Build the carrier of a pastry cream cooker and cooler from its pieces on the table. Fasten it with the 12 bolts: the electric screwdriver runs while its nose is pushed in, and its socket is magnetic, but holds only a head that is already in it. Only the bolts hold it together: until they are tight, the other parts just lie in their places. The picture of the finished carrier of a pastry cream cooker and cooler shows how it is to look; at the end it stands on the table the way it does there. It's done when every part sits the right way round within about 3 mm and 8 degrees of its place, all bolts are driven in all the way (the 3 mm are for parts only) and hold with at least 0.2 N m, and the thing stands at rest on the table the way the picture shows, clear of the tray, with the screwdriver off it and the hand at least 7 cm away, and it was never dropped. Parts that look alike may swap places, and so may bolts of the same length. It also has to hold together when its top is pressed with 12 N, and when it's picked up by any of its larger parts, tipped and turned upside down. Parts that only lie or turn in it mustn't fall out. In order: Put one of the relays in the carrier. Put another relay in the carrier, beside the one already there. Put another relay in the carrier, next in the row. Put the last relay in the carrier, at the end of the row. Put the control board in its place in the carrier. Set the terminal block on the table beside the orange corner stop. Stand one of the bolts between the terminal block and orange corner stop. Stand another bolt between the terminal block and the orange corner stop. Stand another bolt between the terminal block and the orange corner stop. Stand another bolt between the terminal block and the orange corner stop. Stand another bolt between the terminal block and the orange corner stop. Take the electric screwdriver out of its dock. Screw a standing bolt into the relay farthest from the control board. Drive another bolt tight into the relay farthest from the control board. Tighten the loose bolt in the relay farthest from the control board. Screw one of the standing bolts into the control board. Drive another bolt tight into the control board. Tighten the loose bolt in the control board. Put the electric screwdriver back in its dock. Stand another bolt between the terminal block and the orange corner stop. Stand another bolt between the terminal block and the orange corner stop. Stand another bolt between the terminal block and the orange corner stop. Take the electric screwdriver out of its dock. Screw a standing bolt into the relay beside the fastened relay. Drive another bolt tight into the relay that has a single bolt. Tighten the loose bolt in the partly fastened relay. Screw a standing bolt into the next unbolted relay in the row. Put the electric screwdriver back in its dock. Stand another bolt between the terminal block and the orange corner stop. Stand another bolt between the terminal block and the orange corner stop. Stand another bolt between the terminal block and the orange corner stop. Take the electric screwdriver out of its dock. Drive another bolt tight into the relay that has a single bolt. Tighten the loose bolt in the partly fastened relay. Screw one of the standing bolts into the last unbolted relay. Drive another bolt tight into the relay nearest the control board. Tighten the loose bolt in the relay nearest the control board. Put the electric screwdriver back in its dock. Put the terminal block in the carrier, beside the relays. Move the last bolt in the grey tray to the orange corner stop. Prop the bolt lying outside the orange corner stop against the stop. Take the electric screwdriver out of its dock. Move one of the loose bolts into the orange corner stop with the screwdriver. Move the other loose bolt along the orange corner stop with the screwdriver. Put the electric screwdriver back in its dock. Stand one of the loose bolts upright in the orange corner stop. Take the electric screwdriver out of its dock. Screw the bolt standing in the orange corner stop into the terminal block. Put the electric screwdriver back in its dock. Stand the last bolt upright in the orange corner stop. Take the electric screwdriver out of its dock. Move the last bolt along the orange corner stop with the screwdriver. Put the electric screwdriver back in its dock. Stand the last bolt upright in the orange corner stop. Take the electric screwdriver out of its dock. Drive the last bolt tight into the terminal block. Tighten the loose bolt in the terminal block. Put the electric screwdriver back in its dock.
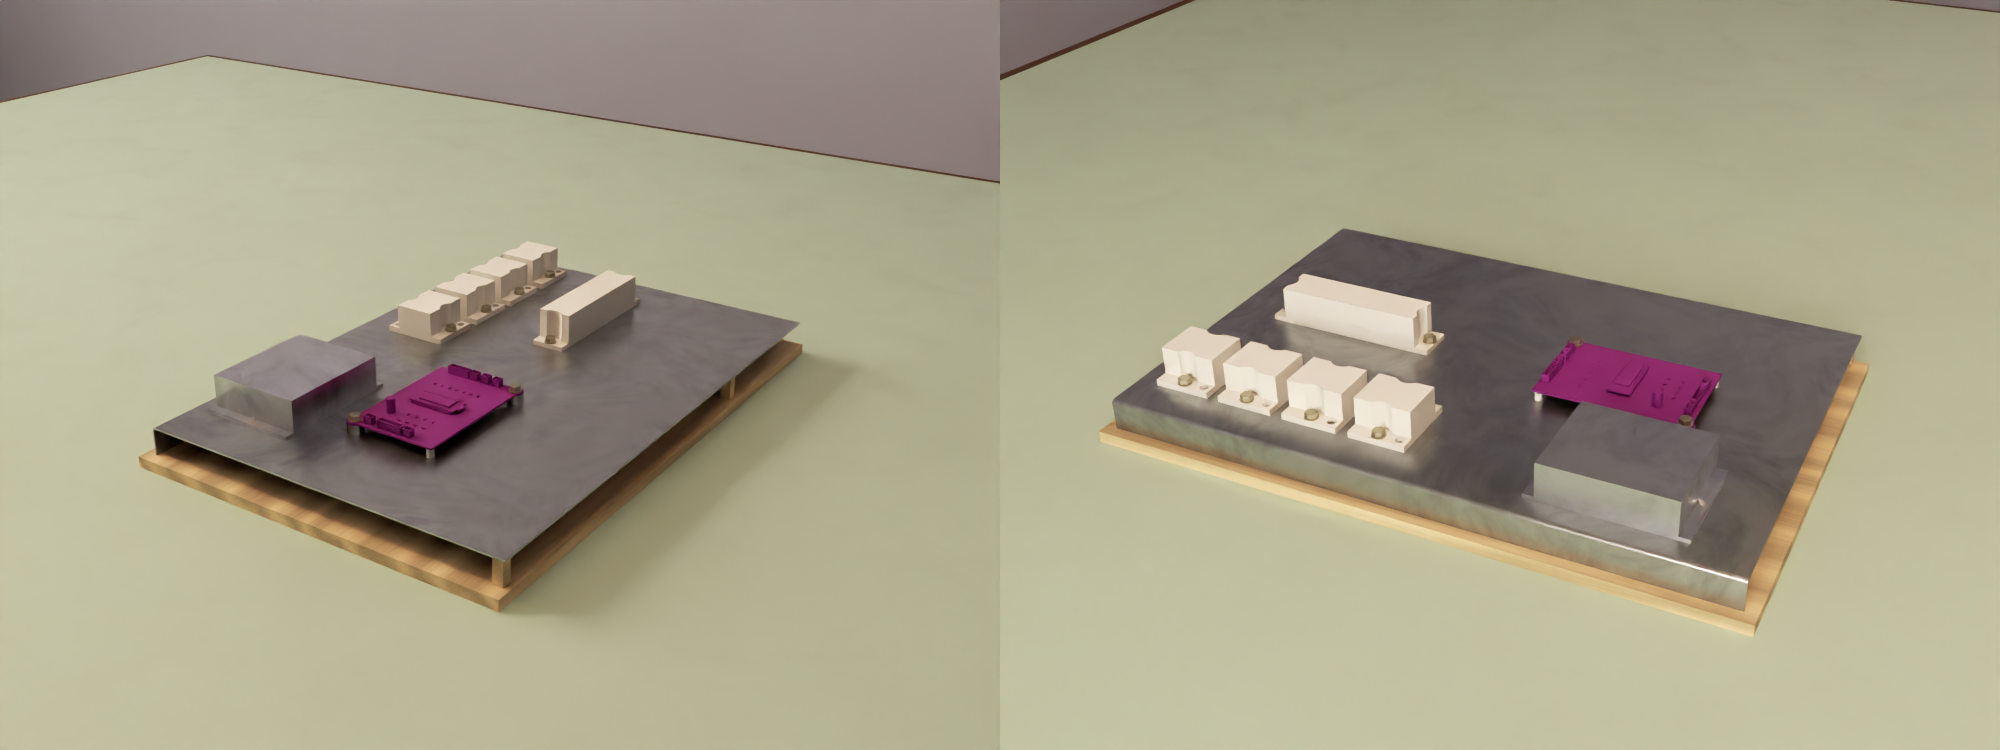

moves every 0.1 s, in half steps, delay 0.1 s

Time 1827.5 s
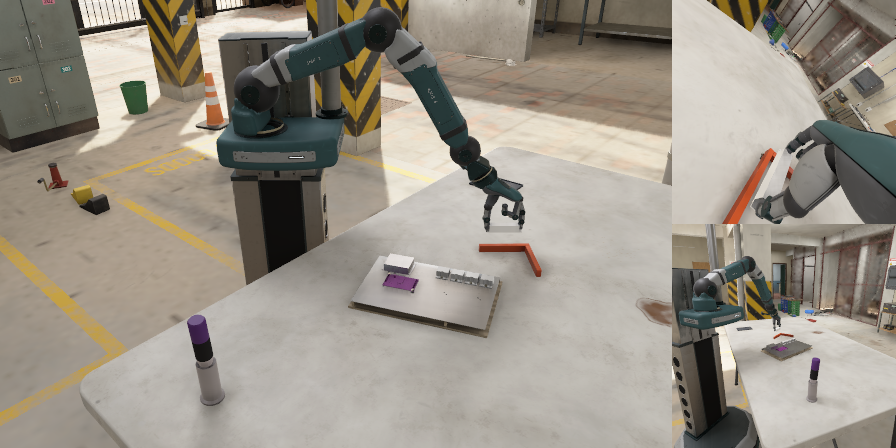C527 R603673577499600492600500490046t515506625i515589626m506545563e523548590

R451490412496512502500
R449500412496514502500
R449502414496514500500
R447502414496514502500
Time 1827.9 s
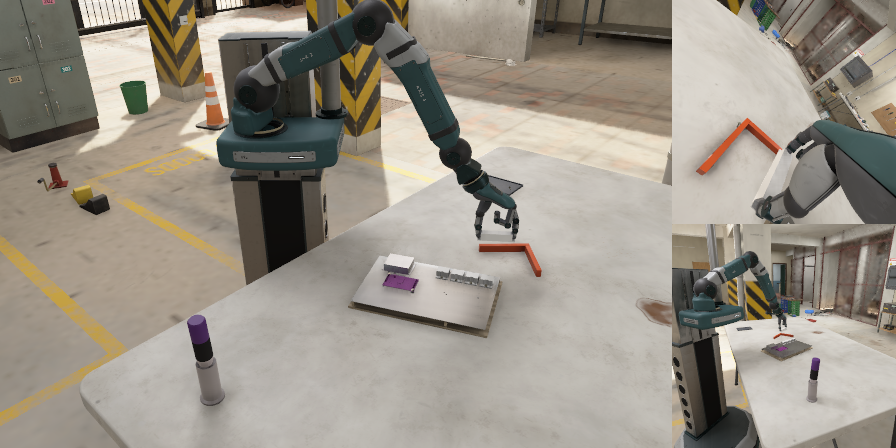C527 R593671558498599490598500480046t515506625i515589626m506545563e518544581

R443500414496514502500
R441500414496514502500
R441502414496514502500
R439510418496514502500
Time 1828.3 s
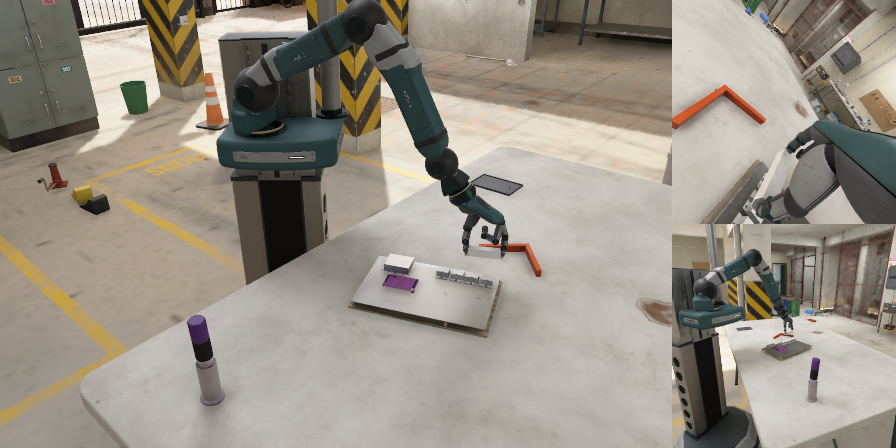C527 R582671542496599488596501471046t515506625i515589626m506545563e514543574

R439524424496512502500
R448536440498510502500
R464542459498508502500
R477538477
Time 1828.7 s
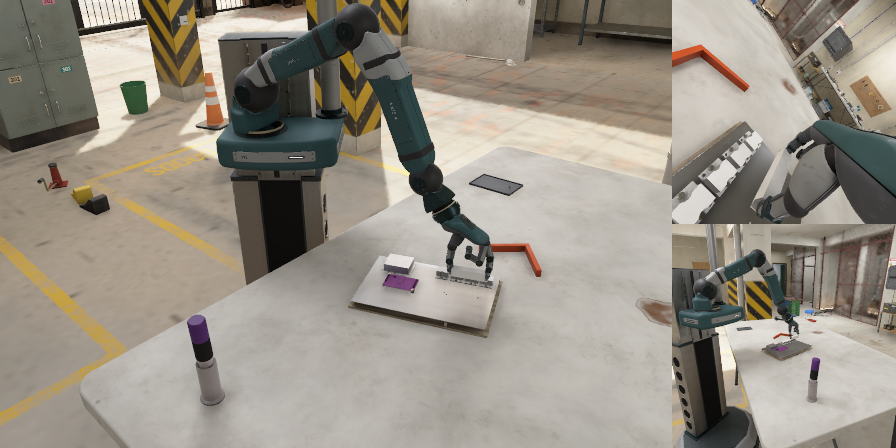C527 R570676527493599486593501463046t515506625i515589626m506545563e511545565

R490528490
R496518496
Rt501507500
hold
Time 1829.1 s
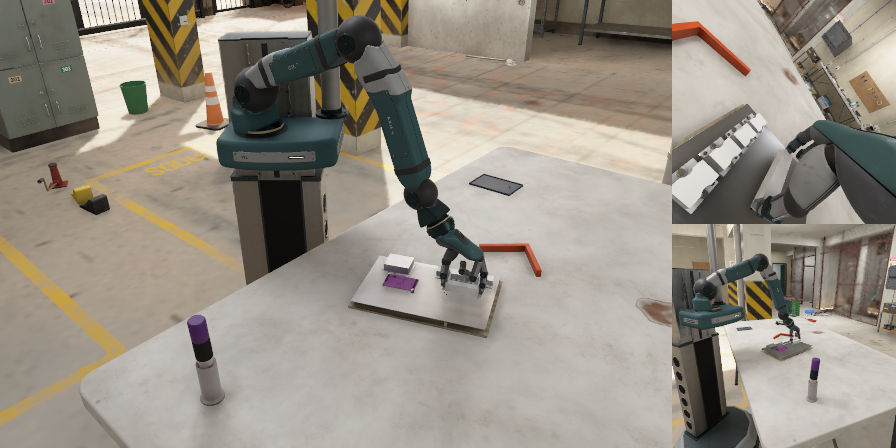C527 R567683524492599486592501461046t515506625i515589626m506545563e512551562

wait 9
R500500500
hold
hold
Rt500506500
R502502502
R502504502
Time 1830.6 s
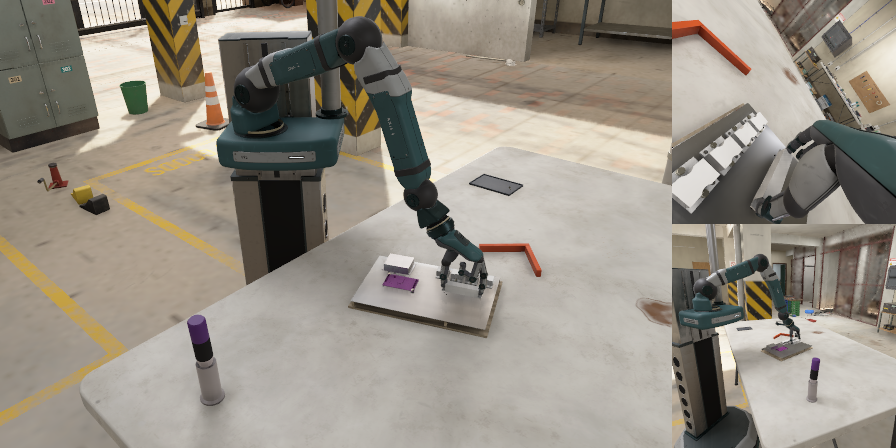C527 R568683524493599486592501461046t515506625i515589626m506545563e512551562

R502506502t500507500
R500506500
R500508500
R500508500
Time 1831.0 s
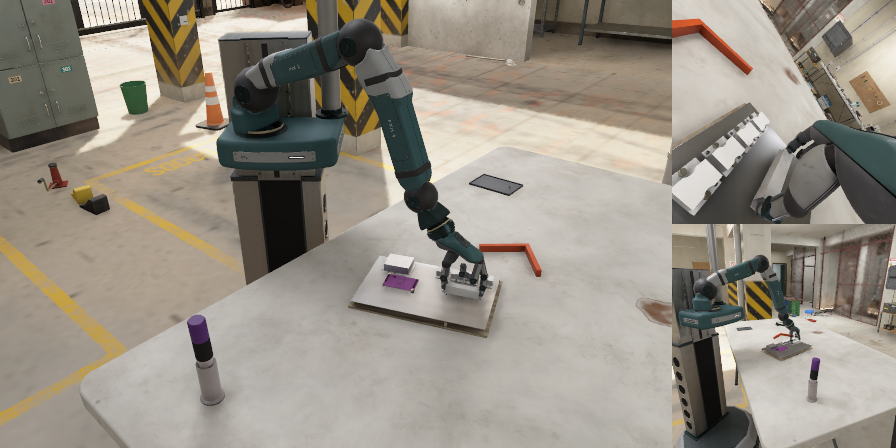C527 R568684524493599486592501461046t515506625i515589626m506545563e512552562

R500506502
hold
hold
hold
hold
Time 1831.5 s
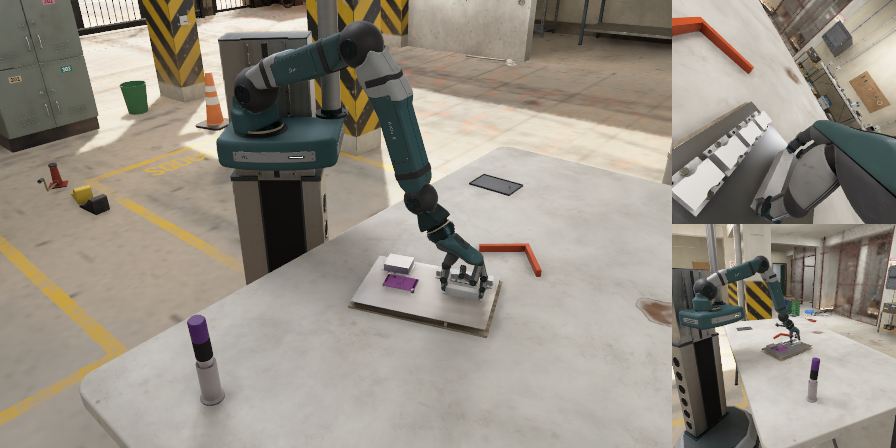C527 R568685524493599486592501461046t515506625i515589626m506545563e513553561

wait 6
R500502500
R498502498
R498502496
R500502498
R502500500t500506500
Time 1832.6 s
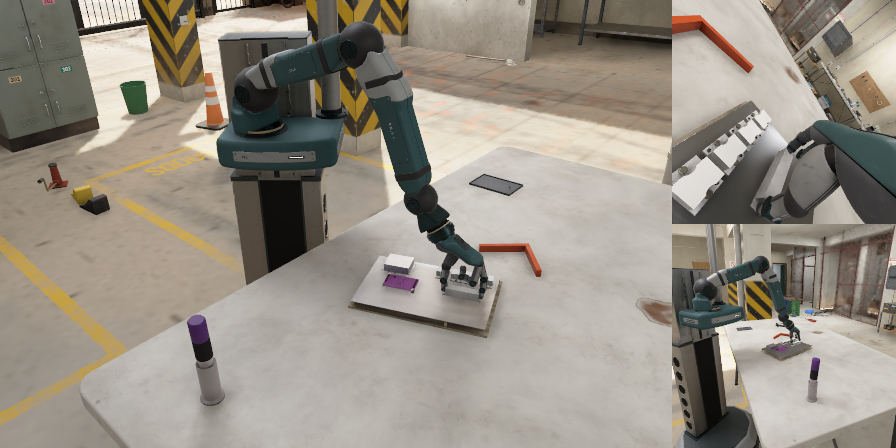C527 R568686524493599486592501461046t515506625i515589626m506545563e513553561

R504500500
R504502502t500507500
R502500504
R500500504
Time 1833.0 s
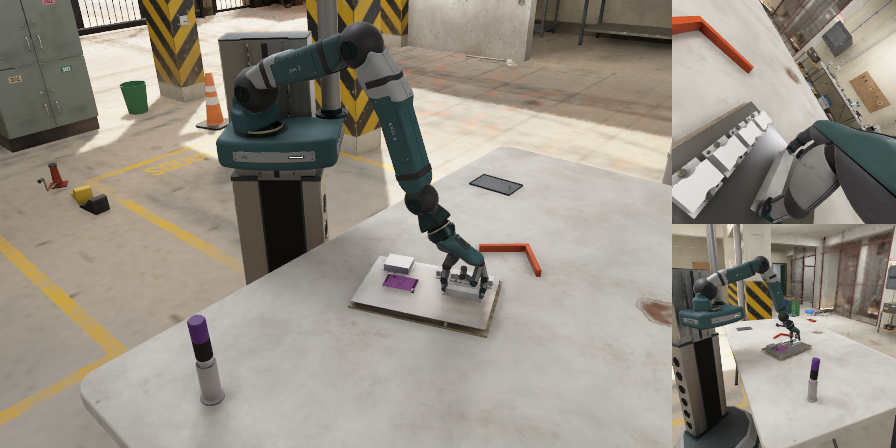C527 R568686524493599486592501461046t514505624i515588626m506545563e513553561

R498502504t502508500
R496502504
R496500502
R496500500t501506500
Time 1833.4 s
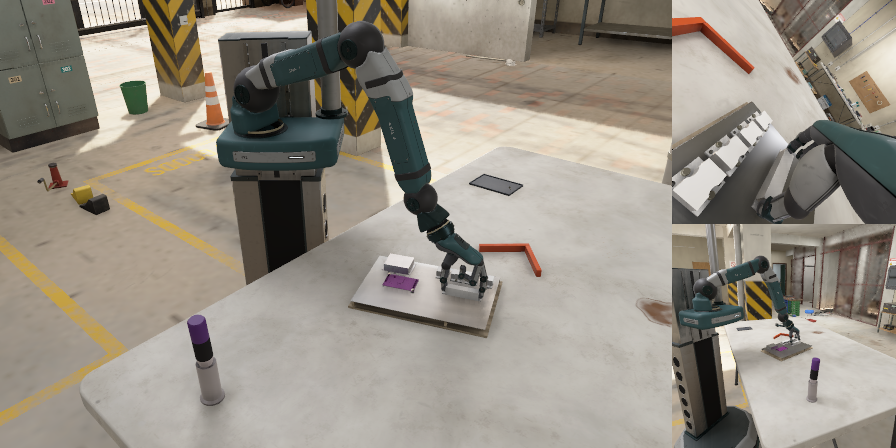C527 R568686525493599486592501461045t514507624i515589625m506545563e513553561

R496502498
hold
hold
hold
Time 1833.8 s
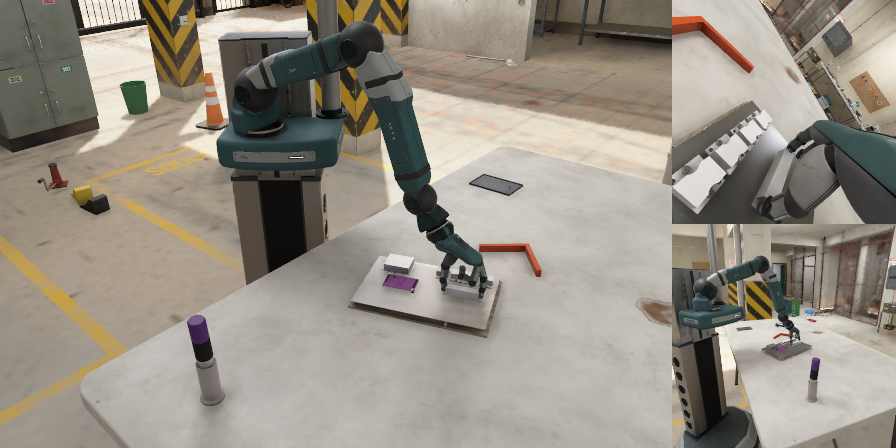C527 R568686524493599485592501461045t515507624i515590625m506545563e513553561

hold
hold
R500500498
hold
hold
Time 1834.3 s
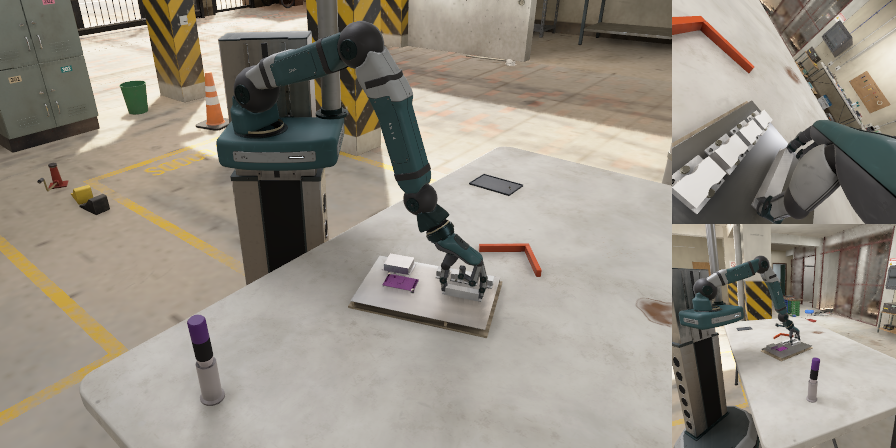C527 R568686524493599486592501461045t515507624i515590626m506545563e513553561

hold
hold
R498500500
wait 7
Rt500504500
Rt500502500i500497500
Rt500499500i500501500
Rt500497500i500503500
Rt500498500i500502500
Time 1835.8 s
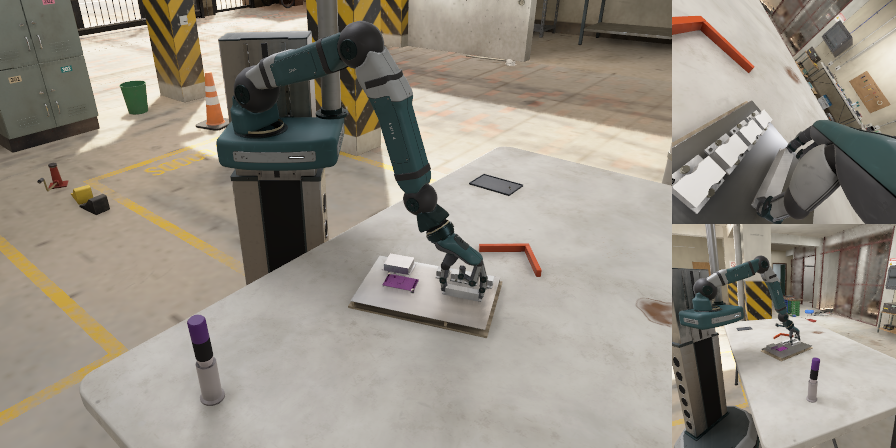C527 R567686524493599486592501461046t515507624i515590625m506545563e513553561

hold
R500498500t500498500i500502500
hold
R500498500t500496500i500501500m500500502
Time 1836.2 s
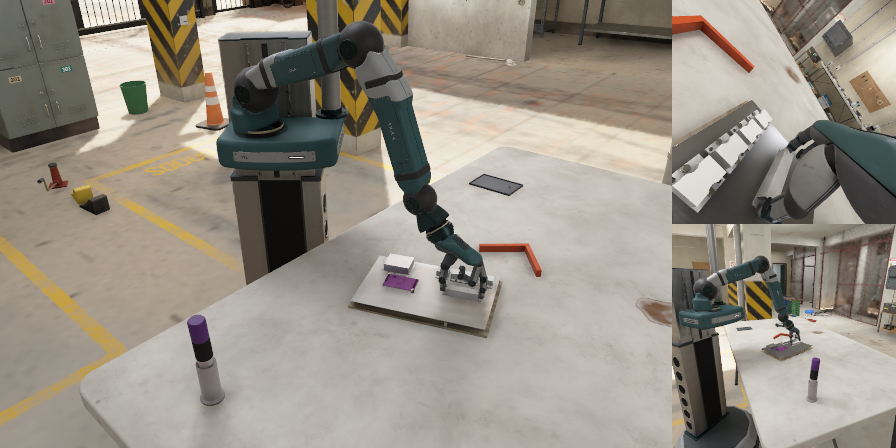C527 R567686524493599486592501461049t515505624i515593625m506545563e513553561

Ri500499500m500499506
Rt500496500i500501500
Rt501493500i500504500m500500506
R500498500m500500506
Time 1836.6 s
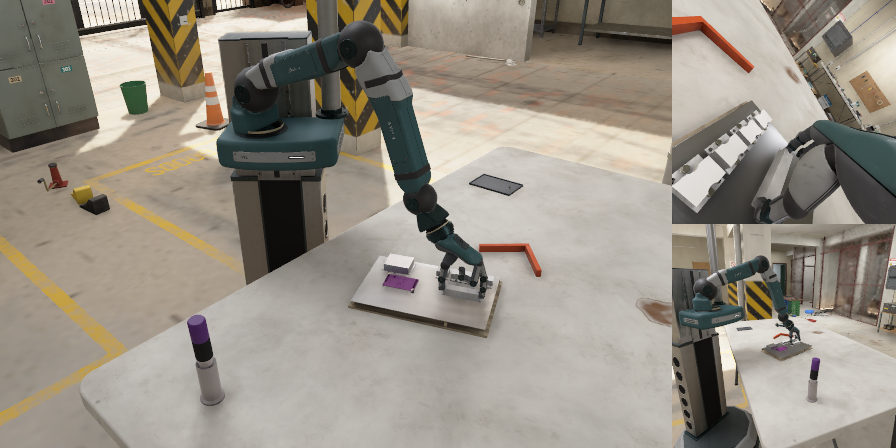C527 R567685524493599486592501461053t515501624i515594625m506544568e512553561

Ri500503500
Rt500499500
hold
Rm500500501
hold
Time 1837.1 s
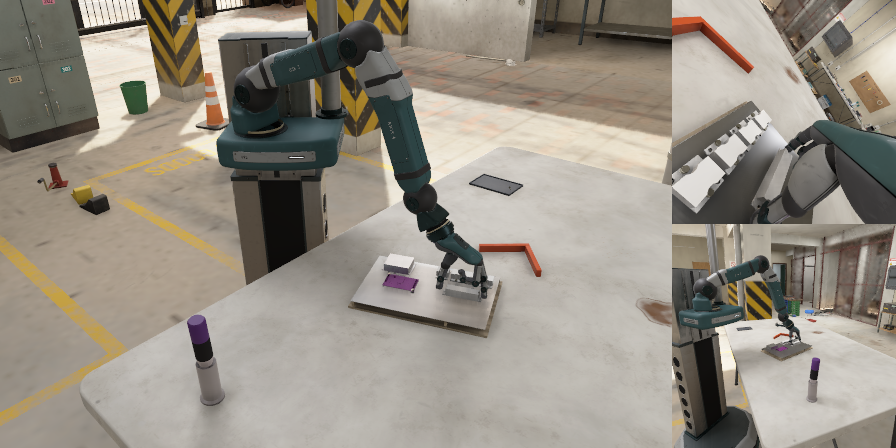C527 R567685524493599486592501461061t515495624i515598625m506544574e512553561

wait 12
R500494500
R500480500
R500468500500496502500
R504460498496488510500
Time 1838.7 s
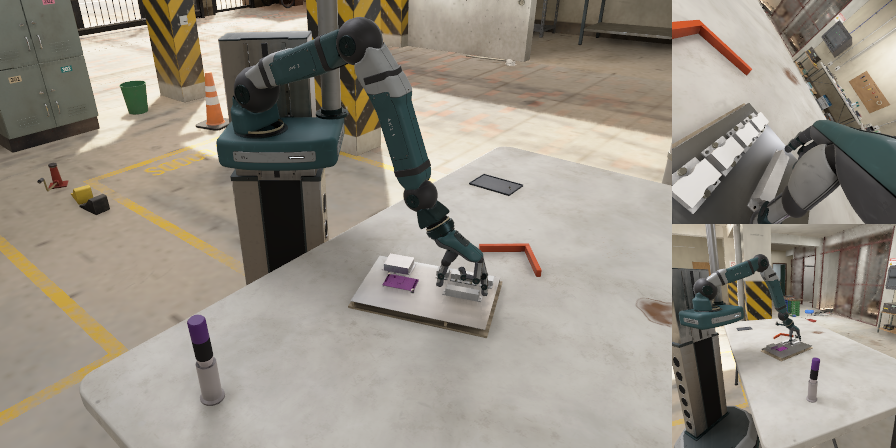C527 R567682524492599485592501461061t515495624i515598625m506544574e512551562

R510456496491476518500
R518458495489462526500
R522468495487454530500
R526480493489452532500
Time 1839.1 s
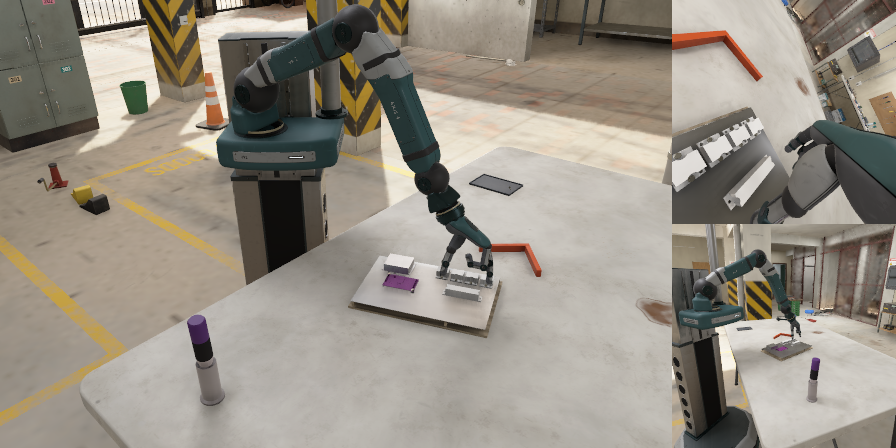C527 R570673523482595476597514482061t515495624i515598625m506544574e510545564

R526492493489450530500
R526500491489448528500
R526502491491448528500
R524502491493448528500
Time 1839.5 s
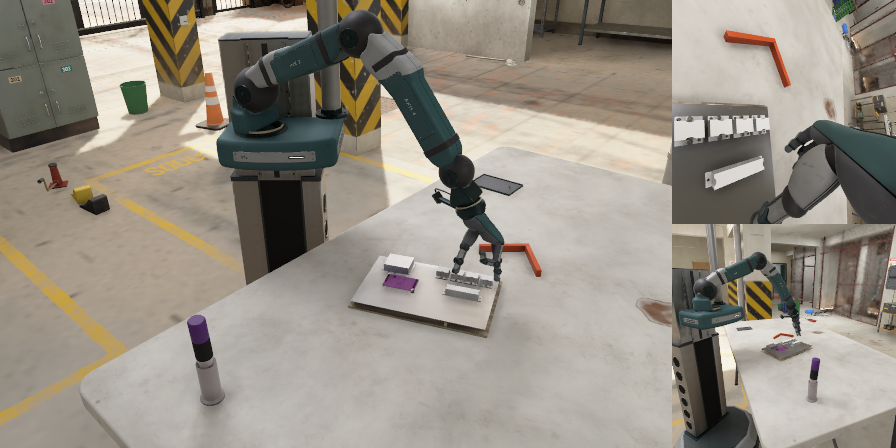C527 R575672521474588459592535517061t515495624i515598625m506544574e513548565

R524500491493448526500
R524500491495448524500
R522502491497448524500
R522506489497446524500
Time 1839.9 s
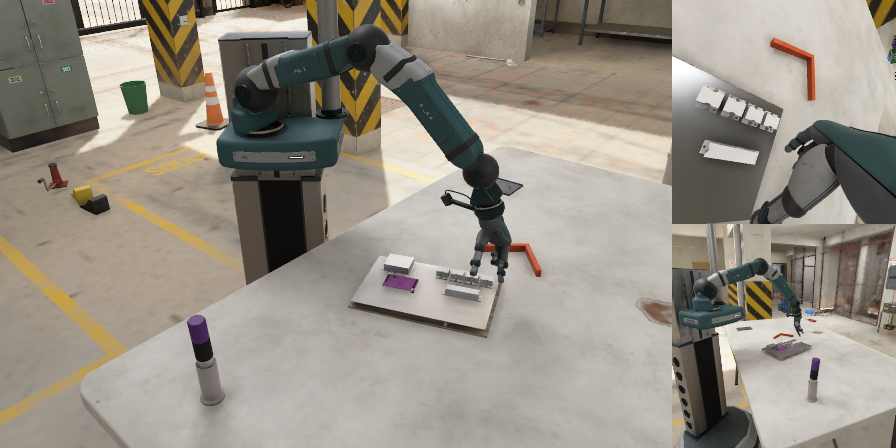C527 R581672518477581446570553548061t515495624i515598625m506544574e516555565

R520510489499446522500
R518516491499452518500
R516518491501458514500
R512518492502468512500
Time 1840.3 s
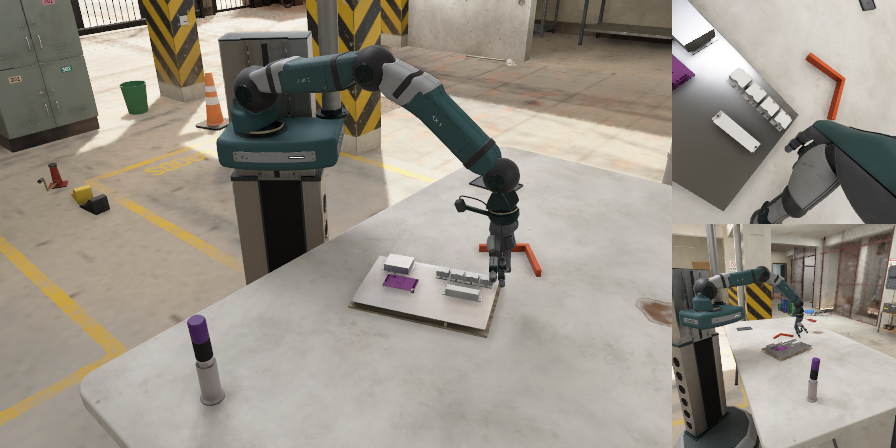C527 R586674516487578438538561569061t515495624i515598625m506544574e520566564

R508514494502480506500
R504506498500492502500
hold
hold
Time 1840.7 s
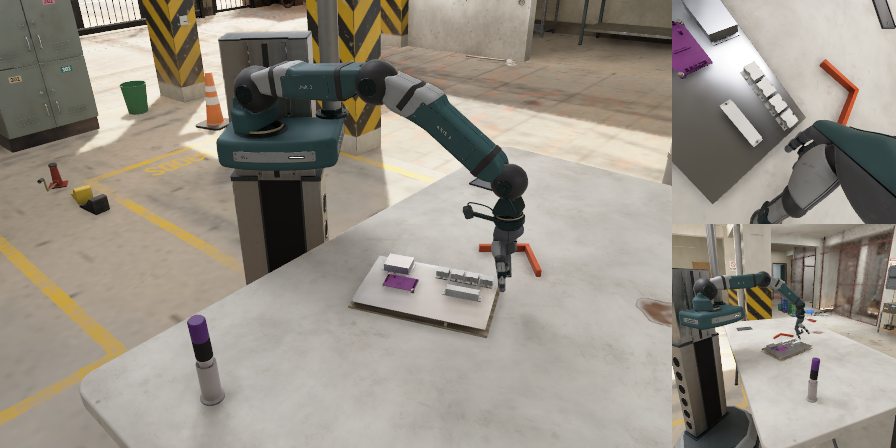C527 R587676515492578438526562574061t515495624i515598625m506544574e521574564

hold
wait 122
R500500500500502500500t500499500i500501500
R496492502498514496500
R490482504498530490500
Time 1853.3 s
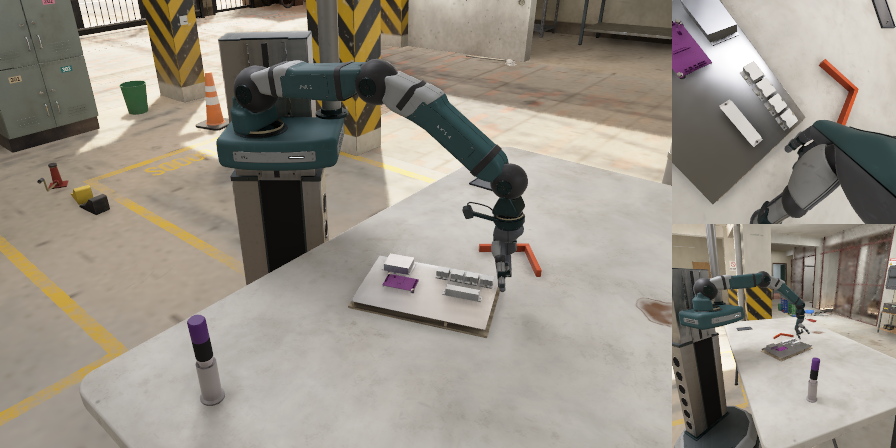C527 R587676515491578438527562574061t515495624i515599625m506544574e521574564

R486474505499544484500
R484474507499554478500
R480482509501556476500
R478490511503556476500
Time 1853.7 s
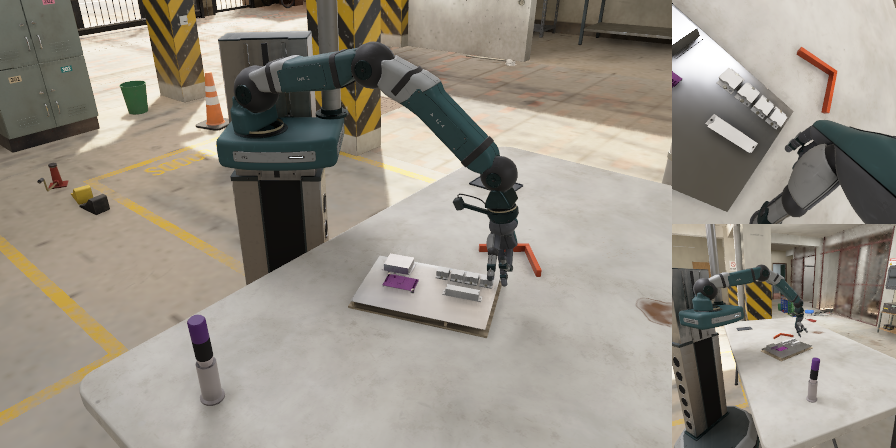C527 R584672516482579441555558560063t515494624i515599625m506544574e519563565

R475494513503556474500
R473496513505556472500
R474498511507556472500
R474498509509554472500
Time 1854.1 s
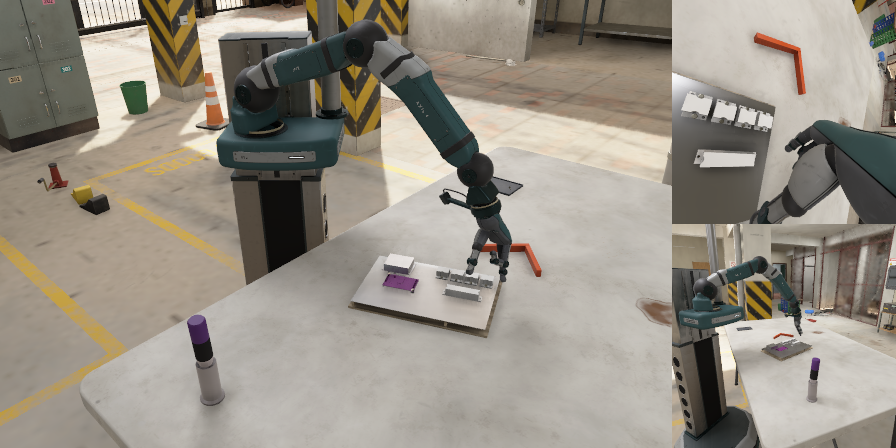C527 R579671519475584453585543531063t515494624i515599625m506544574e515552565

R474498509509552470500
R474498509511550470500
R476502509511544474500
R480508507509538476500
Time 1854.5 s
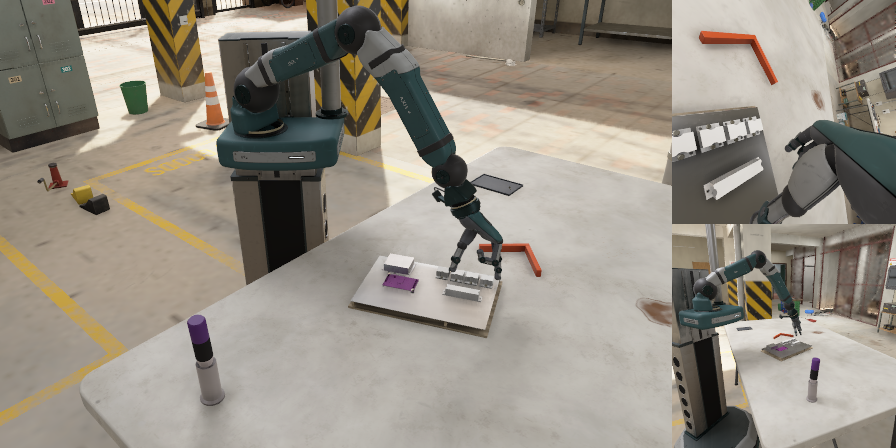C527 R573671522479593471598519492062t515494624i515599625m506544574e510544565

R482518505509532478500
R482526503509528480500
R484536503509524484500
R486542503507520486500
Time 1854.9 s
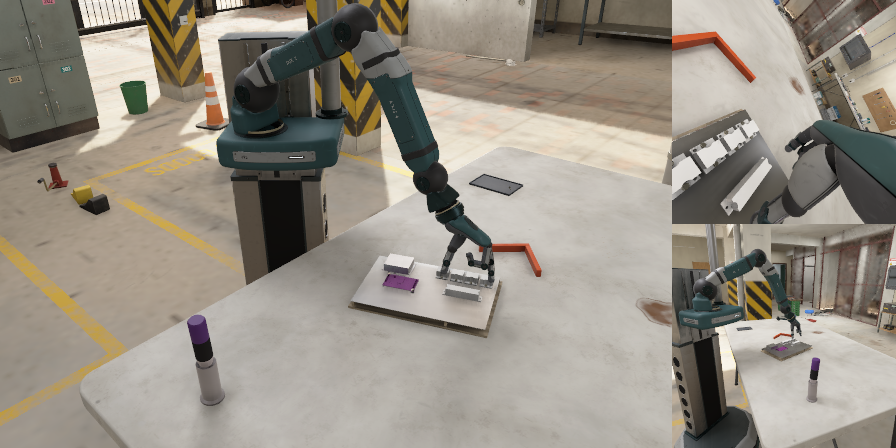C527 R569675523489598481595505469062t515494624i515599625m506544574e510546563

R492538502504512490500
R496532502502506496500
R498524500500502498500
R500520500
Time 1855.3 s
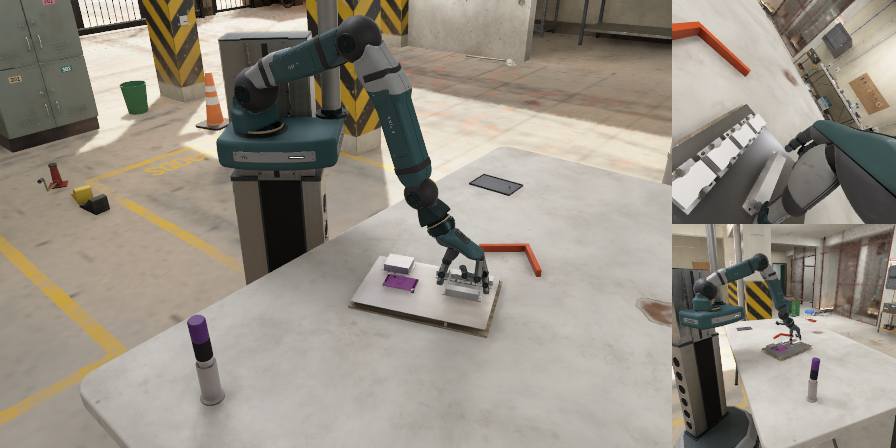C527 R568683524493599485592501461062t515494624i515599625m506544574e512552561

R500512500
hold
R500500500
hold
hold
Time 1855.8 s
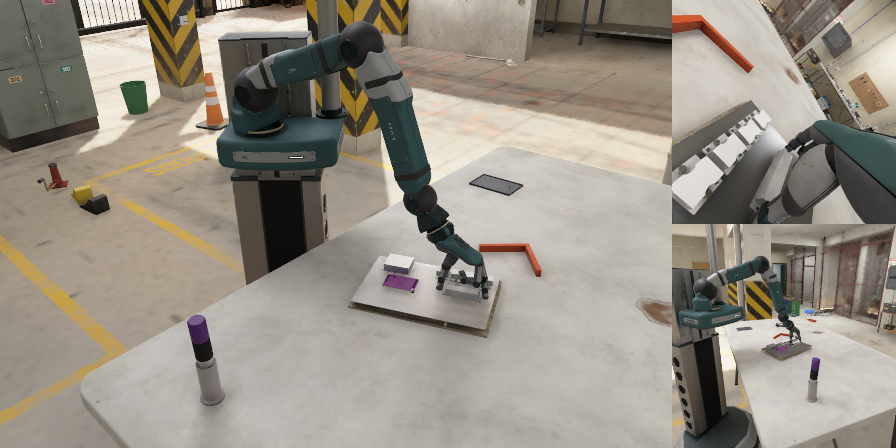C527 R568686524493599485592500462062t515494624i515599625m506544574e513553561

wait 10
Rt500503500i500497500
Rt500512500i500488500
Rt500512500i500488500
Rt500511500i500489500
Rt500501500i500499500
Rt500504500i500496500m500500498
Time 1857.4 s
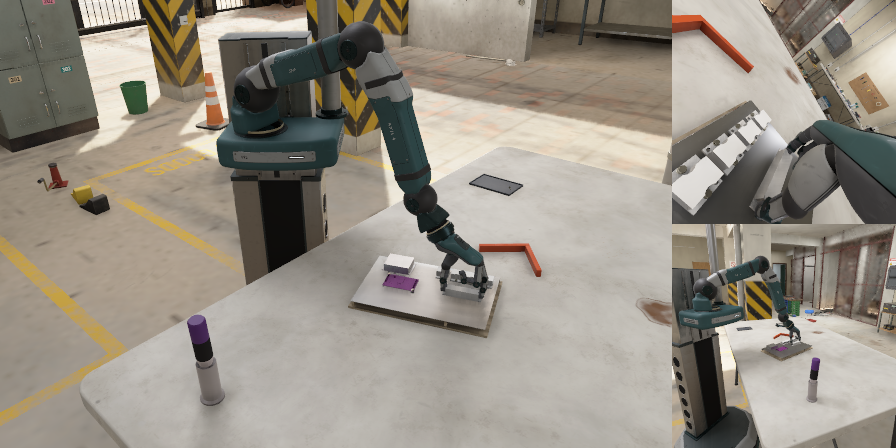C527 R568686524493599485592500462048t515504624i515589625m506544574e513553561

Rt500507501i500494501m500500497
hold
Rt500509500i500491500m500500497
Rt500508500i501491500m500500497
Rm500500497
Rm500500497
Rm500500497
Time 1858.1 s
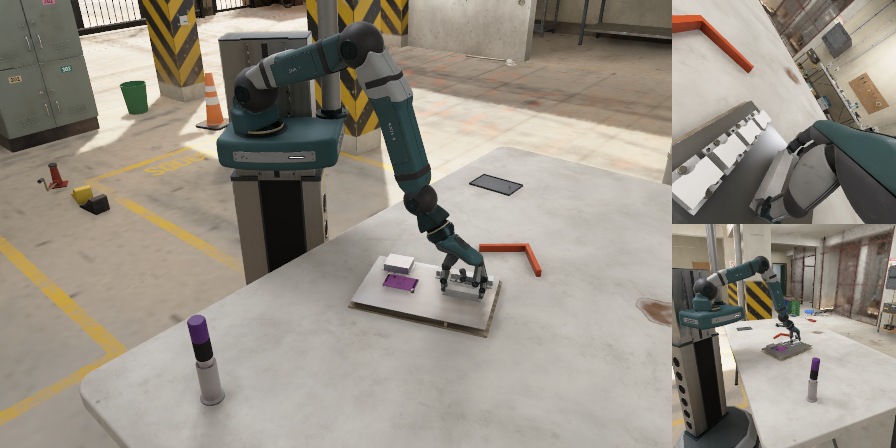C527 R568686524493599485592500462046t515505625i515588626m506544569e513553561

Rm500500497
Ri500492500m500500497
Rm500500497
hold
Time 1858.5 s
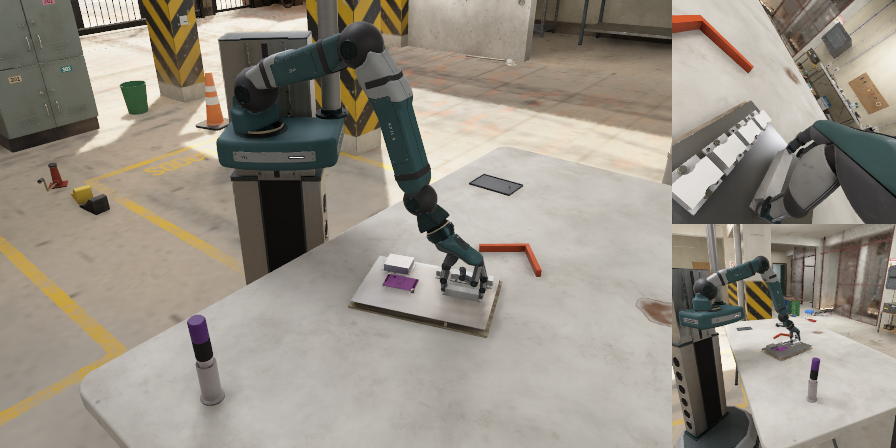C527 R568686524493599485592500462046t515505625i515588626m506544565e513553561

Rm500501498
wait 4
R500498500
R500496500
R500494500
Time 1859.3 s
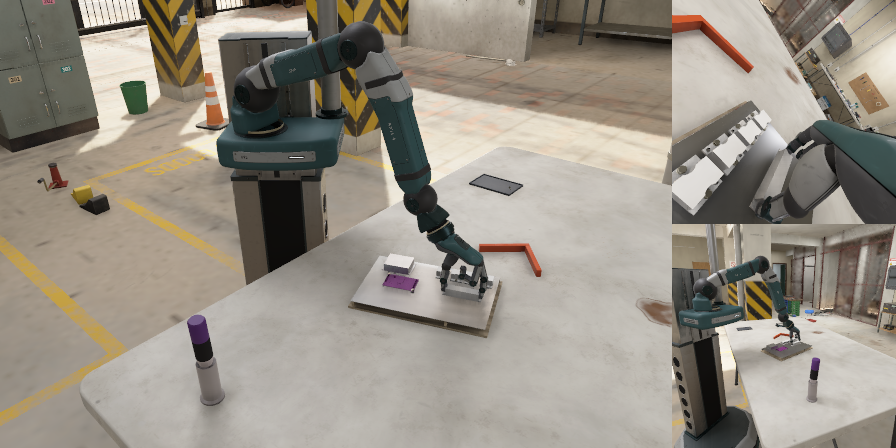C527 R568685524493599485592500462046t515505625i515588626m506545563e513553561

hold
hold
hold
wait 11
R498490498
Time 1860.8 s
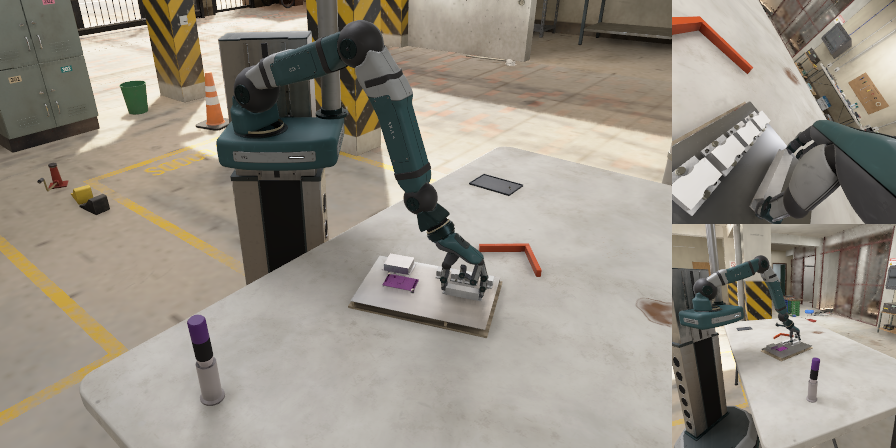C527 R568685524493599485592500462046t515505625i515588626m506545563e512553561

R498472498502502500500
R492458492508512500500
R485456481518526501500
R477462473526540501500
